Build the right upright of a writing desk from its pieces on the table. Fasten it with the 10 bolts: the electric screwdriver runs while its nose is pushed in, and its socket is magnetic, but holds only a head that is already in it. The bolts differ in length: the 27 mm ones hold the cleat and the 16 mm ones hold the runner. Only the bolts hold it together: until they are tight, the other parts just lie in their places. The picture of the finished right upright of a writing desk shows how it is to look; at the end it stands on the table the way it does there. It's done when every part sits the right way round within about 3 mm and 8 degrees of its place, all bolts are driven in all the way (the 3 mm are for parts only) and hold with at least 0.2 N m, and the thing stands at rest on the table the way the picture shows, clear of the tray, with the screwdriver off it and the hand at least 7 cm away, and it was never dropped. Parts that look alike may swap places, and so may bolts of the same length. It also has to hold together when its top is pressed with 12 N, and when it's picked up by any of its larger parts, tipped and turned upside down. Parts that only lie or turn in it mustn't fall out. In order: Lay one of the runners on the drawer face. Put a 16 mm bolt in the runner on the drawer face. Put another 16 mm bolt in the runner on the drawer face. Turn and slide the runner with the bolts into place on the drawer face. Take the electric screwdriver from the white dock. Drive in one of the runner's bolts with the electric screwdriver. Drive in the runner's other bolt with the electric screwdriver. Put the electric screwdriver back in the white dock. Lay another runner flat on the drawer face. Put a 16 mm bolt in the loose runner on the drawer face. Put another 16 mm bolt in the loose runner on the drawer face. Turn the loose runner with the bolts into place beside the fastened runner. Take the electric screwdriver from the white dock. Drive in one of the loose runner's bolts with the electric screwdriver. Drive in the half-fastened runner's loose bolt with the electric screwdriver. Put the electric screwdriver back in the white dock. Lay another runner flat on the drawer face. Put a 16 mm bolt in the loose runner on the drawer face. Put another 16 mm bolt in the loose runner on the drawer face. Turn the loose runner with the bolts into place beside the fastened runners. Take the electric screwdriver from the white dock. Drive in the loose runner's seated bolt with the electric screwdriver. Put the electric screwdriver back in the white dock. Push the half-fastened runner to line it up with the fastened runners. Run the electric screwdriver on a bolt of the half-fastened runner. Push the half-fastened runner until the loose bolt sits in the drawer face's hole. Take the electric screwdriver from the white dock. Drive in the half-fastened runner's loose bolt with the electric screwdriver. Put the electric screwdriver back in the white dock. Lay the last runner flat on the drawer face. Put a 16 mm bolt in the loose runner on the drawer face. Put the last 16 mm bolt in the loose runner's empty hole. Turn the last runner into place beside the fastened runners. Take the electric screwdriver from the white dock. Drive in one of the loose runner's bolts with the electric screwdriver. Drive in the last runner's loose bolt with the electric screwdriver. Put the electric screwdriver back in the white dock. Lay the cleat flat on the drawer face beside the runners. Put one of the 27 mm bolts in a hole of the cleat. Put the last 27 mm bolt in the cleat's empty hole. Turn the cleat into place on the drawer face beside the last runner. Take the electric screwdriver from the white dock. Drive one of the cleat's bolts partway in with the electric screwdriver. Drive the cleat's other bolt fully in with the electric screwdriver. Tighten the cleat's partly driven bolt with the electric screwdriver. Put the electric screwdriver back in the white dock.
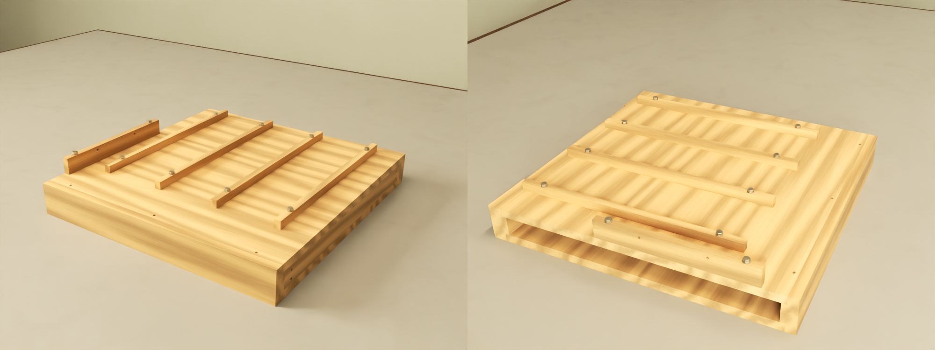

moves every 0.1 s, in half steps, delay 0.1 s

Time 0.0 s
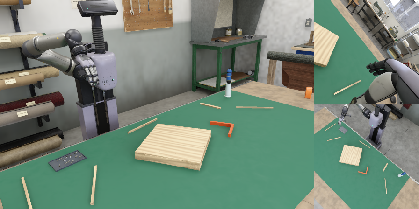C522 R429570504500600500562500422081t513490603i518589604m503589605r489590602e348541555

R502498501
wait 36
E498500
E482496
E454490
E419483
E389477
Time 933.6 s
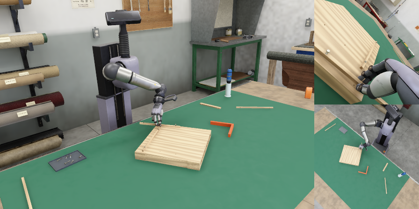C522 R498652560505599490461493408005t513529604i521545606m505547605r492534552e438577575

hold
hold
R499496502t500505499i499497499
R499486502r500500499
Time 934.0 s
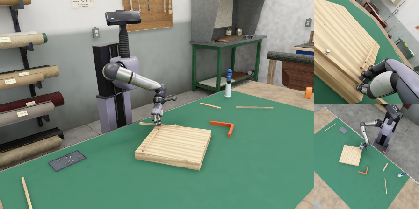C522 R498652560505599490461493408005t513529604i521545606m505547605r492534552e438577575

R500476500
R500462500499498502500t501505498
R502456494499492502500
R504462482500482500500e471492498
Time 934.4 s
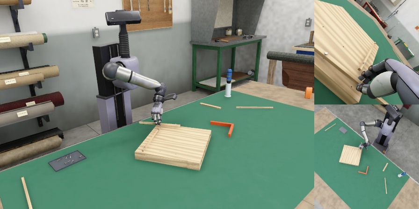C522 R498649560505599490461493408004t513529605i520545606m505547605r492534551e437576575

R507474470500470500500
R506486460500462500500
R508492456500458500500r500501499
R508496456500458500500
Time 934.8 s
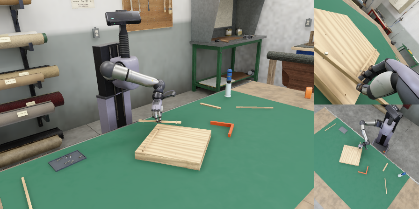C522 R499645556505599491474493404004t513529604i520545606m505547605r492534551e432575575

R507498458500458500500m500498499
R506498460500458500500
R507496458500458500500
R507498458500458500500
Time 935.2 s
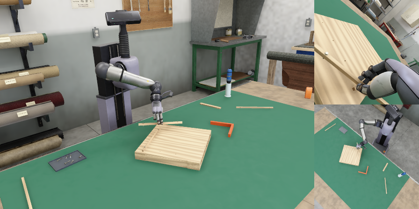C522 R500644549507600493497493400004t513529604i520545606m505547605r492535550e426576574

R509500458502458501500
R509500458502458501500e470518495
R508500456500458500500
R508500456500458500500
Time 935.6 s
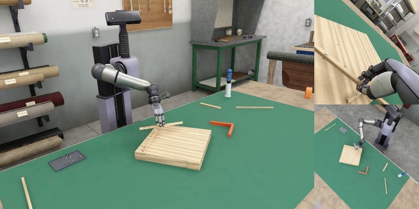C522 R502644542508600496519494402004t513529604i520545606m505547605r492535550e421577574

R508500456500458500500
R509498458500458500500
R508498460500458500500
R508496460500458500500
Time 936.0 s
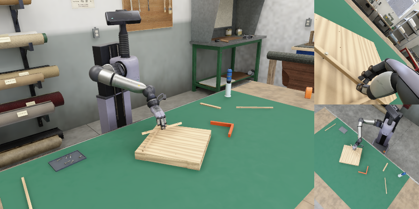C522 R503645535508600498541495409004t513529604i520545606m505547605r492535550e418579573

R509496458502456501500
R509496458502456501500
R511496457500458500500
R511496457500458500500
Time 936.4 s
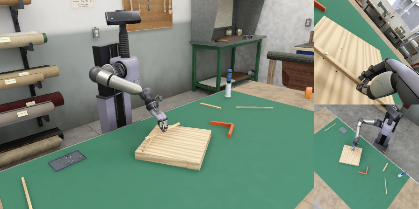C522 R504645529508600501561496421004t513529604i520545606m505547605r492535550e418580573

R509496457500458500500
R509496457500458500500
R509498458498458499500
R510506461498460499500
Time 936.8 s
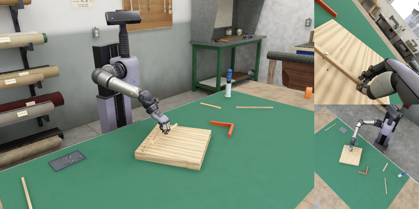C522 R505644522507600504577497437004t513529604i520545606m505547605r492535550e422584572

R508514467499466497500
R508522479501476498500
R503524491
hold
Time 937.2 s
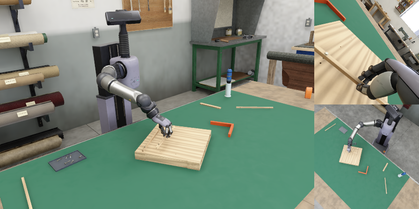C522 R507646516506600505588497453004t513529604i520545606m505547605r492535550e428589572

hold
hold
R499500502
hold
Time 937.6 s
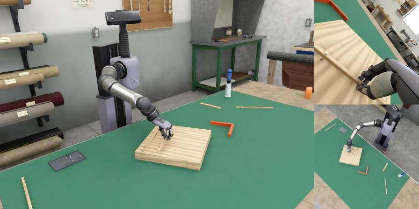C522 R507649515507600505589497455004t513529604i520545606m505547605r492535550e429591572

hold
hold
Rt502504499
hold
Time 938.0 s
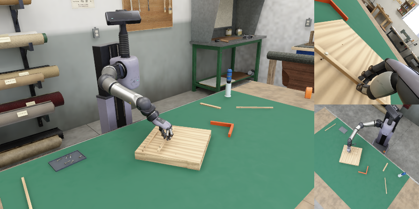C522 R507649515507600505589497455004t513529604i520545606m505547605r492535550e429591572

hold
Rt501504499
hold
hold
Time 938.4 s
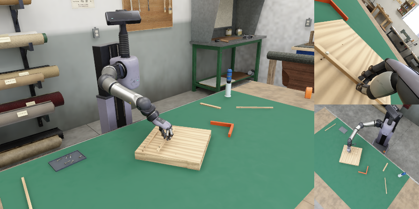C522 R507649515507600505589497455004t514529604i520545606m505547605r492535550e429591572

hold
hold
Rt500505499
hold
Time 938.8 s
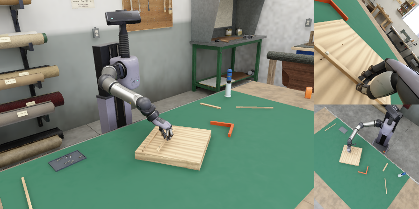C522 R507649515507600505589497455004t514529604i520545606m505547605r492535550e429591572

hold
hold
hold
hold
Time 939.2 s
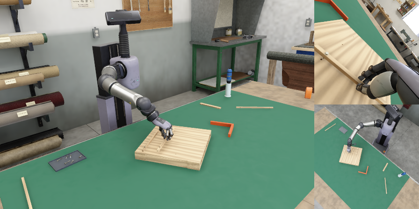C522 R507649515507600505589497455004t513529604i520545606m505547605r492535550e429591572

hold
hold
hold
hold
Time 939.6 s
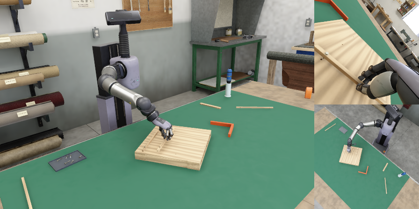C522 R507649515507600505589497455004t513529604i520545606m505547605r492535550e429591572

hold
hold
hold
hold
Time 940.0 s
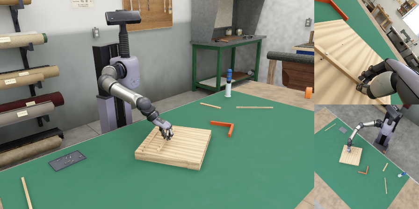C522 R507649515507600505589497455004t513529604i520545606m505547605r492535550e429591572

hold
hold
hold
hold
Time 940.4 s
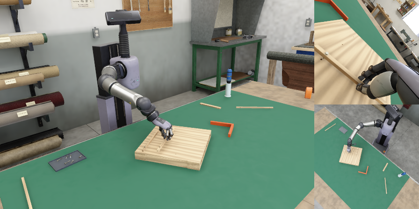C522 R507649515507600505589497455004t513529604i520545606m505547605r492535550e429591572

hold
hold
hold
hold
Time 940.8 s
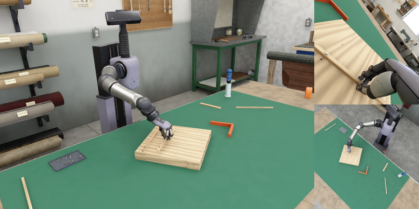C522 R507649515507600505589497455004t513529604i520545606m505547605r492535550e429591572

hold
hold
hold
hold
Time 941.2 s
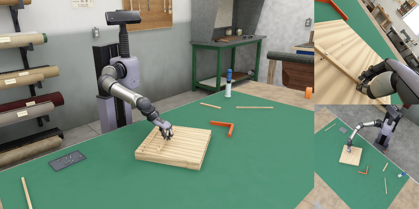C522 R507649515507600505589497455004t513529604i520545606m505547605r492535550e429591572

hold
hold
hold
hold
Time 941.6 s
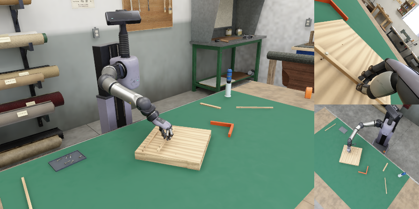C522 R507649515507600505589497455004t513529604i520545606m505547605r492535550e429591572

hold
hold
hold
hold
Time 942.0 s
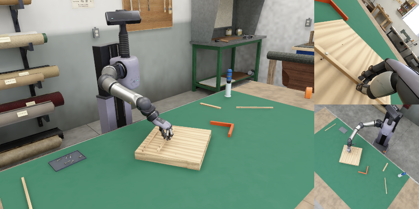C522 R507649515507600505589497455004t513529604i520545606m505547605r492535550e429591572

hold
hold
hold
Rm500499500
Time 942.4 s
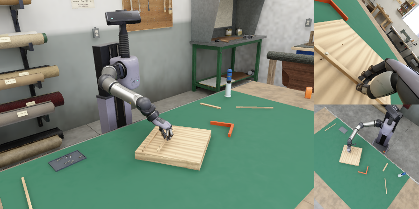C522 R507649515507600505589497455004t513529604i520545606m505547605r492535550e429591572

R499502504500498500500t501504499r500500501
R499506504499496497500t501503499
Rr500499501
Ri499498499
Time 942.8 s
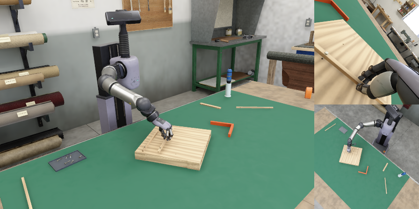C522 R507650516507600505590496456005t513529604i520545606m505547605r492535551e429591572

Rt500503499
Rr500500501
hold
hold
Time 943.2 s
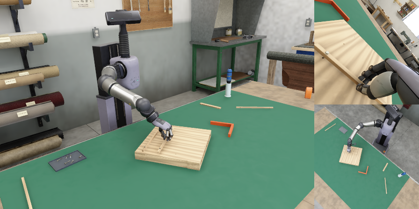C522 R507650516508600505590495456005t513529604i520545605m505547605r492534552e429592572

hold
Rt500501500i500498500
hold
hold
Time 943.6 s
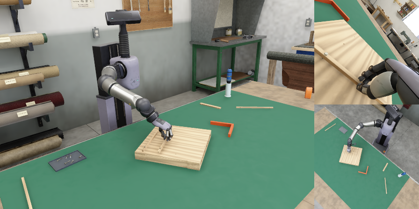C522 R507650516508600505590495456003t513530604i520544605m505547605r492534552e429592572

Rt500502499m500499499
hold
hold
Rt500502500m500499500
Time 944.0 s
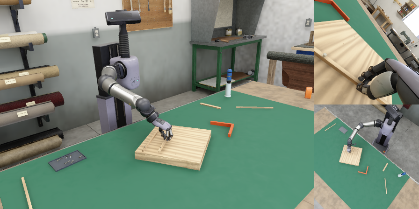C522 R507650516508600505590495456002t513530604i520544606m505546605r492534552e429592572

hold
hold
hold
Ri500498500
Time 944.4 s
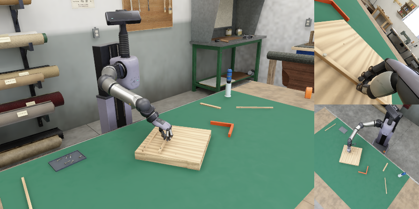C522 R507650516508600505590495456002t513530604i520544606m505546605r492534552e429592572

hold
Rt501503499
Ri499497499
hold
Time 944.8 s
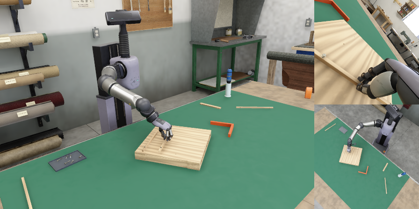C522 R507650516508600505590495456002t513530604i520543606m505546605r492534552e429592572

Rm500498500
hold
hold
hold
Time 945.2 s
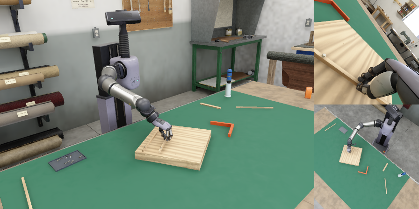C522 R507650516508600505590495456002t513530604i520543606m506546606r492534552e429592572

hold
hold
hold
hold
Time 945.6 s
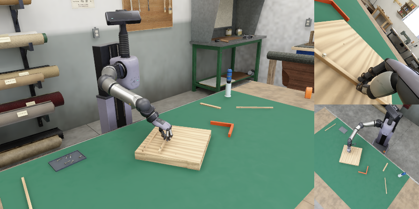C522 R507650516508600505590495456002t513530604i520543606m506546606r492534552e429592572

hold
hold
hold
hold
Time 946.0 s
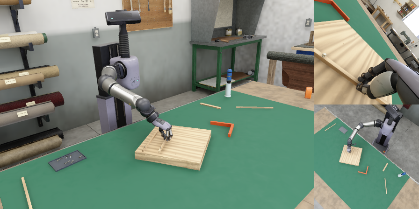C522 R507650516508600505590495456002t513530604i520543606m506546606r492534552e429592572

hold
hold
hold
hold
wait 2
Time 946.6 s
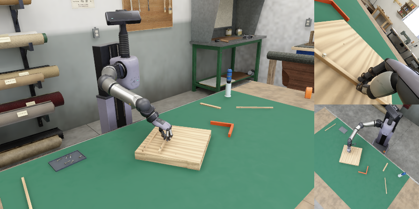C522 R507650516508600505590495456002t513530604i520543606m506546606r492534552e429592572

hold
hold
hold
Rt501503500
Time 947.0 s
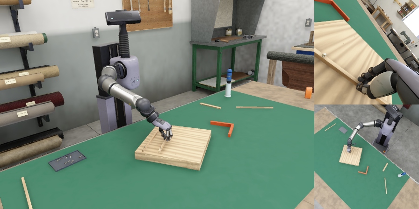C522 R507650516508600505590495456002t513530604i520543606m506546606r492534552e429592572

hold
hold
hold
hold
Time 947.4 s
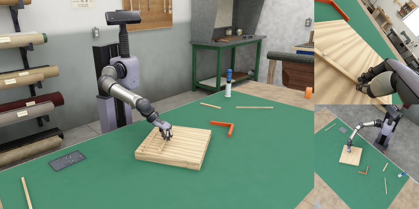C522 R507650516508600505590495456002t513530605i520543606m506546606r492534552e429592572

hold
hold
hold
hold
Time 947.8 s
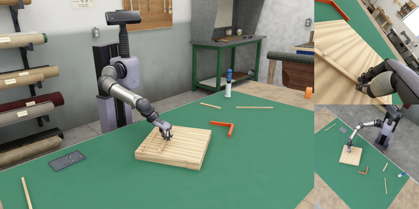C522 R507650516508600505590495456002t513530605i520543606m506546606r492534552e429592572

hold
hold
hold
hold
hold
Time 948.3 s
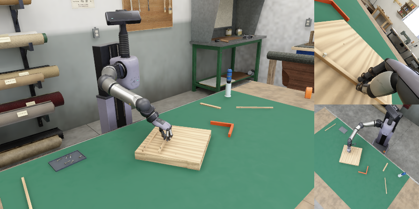C522 R507650516508600505590495456002t513530605i520543606m506546606r492534552e429592572

hold
hold
hold
hold
hold
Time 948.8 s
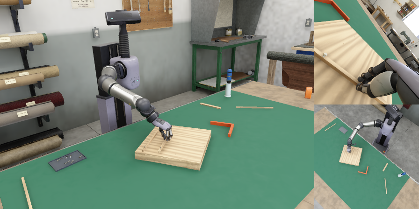C522 R507650516508600505590495456002t513530605i520543606m506546606r492534552e429592572

Rm500499499
hold
hold
hold
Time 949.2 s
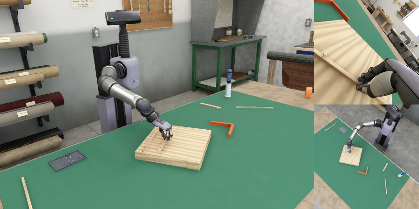C522 R507650516508600505590495456002t513530605i520543606m506546605r492534552e429592572

hold
hold
hold
hold
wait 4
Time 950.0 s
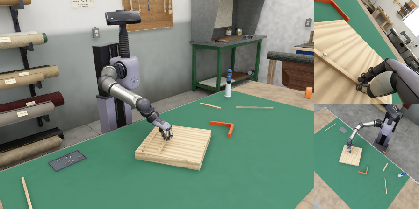C522 R507650516508600505590495456002t513530605i520543606m506546605r492534552e429592572

hold
hold
hold
hold
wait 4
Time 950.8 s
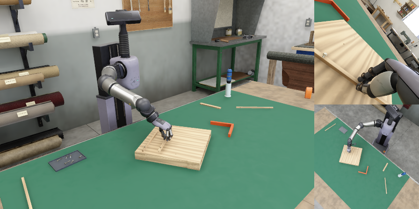C522 R507650516508600505590495456002t513530605i520543606m506546605r492534552e429592572

hold
hold
Rt500504499
hold
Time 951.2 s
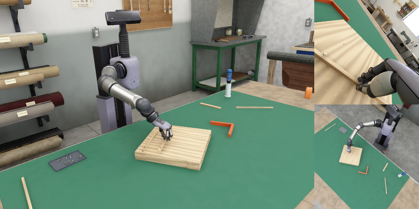C522 R507650516508600505590495456002t513530605i520543606m506546605r492534552e429592572

hold
hold
hold
hold
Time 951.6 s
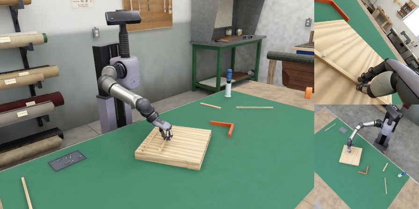C522 R507650516508600505590495456002t513530605i520543606m506546605r492534552e429592572

hold
hold
hold
hold
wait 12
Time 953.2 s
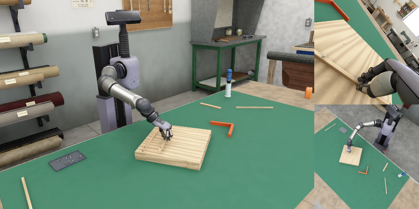C522 R507650516508600505590495456002t513530605i520543606m506546605r492534552e429592572

hold
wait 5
Rt501503499
hold
hold
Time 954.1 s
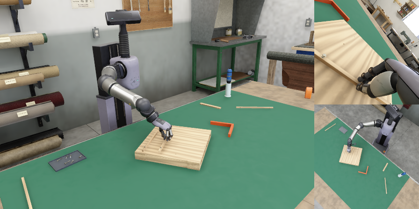C522 R507650516508600505590495456002t513530605i520543606m506546605r492534552e429592572

hold
hold
hold
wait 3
R499502504
